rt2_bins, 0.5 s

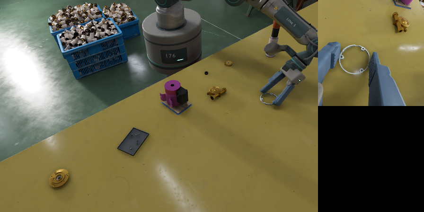R 567 377 23, 13 -70 -70, -96 -28 10, 66. Base. Camera 1356 32 781, -70 -10 -71, -1 99 -13

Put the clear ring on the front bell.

0 130 106 164 145 125 73 84 128 128 128
